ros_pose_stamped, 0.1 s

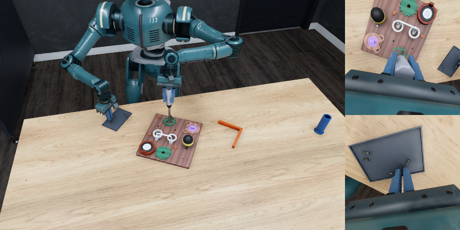R 454 -134 25, 0 0 -100, 95 -32 0, 6. L 441 190 180, 34 0 -94, 0 -100 0, 28. Base. Camera 1373 361 1044, -69 -11 -72, -15 99 -1
right_pose: {position: {x: 0.4543, y: -0.1338, z: 0.0247}, orientation: {x: -0.812, y: -0.584, z: 0.001, w: 0.000}}
right_gripper: {position: 0.0062}
left_pose: {position: {x: 0.4406, y: 0.1897, z: 0.1801}, orientation: {x: -0.985, y: 0.000, z: -0.172, w: 0.001}}
left_gripper: {position: 0.0277}
base: {forward: 0.0000, left: 0.0000, turn_left: 0.000}

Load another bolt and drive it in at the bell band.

right_pose: {position: {x: 0.4543, y: -0.1338, z: 0.0167}, orientation: {x: -0.816, y: -0.578, z: 0.001, w: 0.001}}
right_gripper: {position: 0.0081}
left_pose: {position: {x: 0.4407, y: 0.1887, z: 0.1761}, orientation: {x: -0.985, y: 0.000, z: -0.171, w: 0.001}}
left_gripper: {position: 0.0003}
base: {forward: 0.0000, left: 0.0001, turn_left: 0.000}
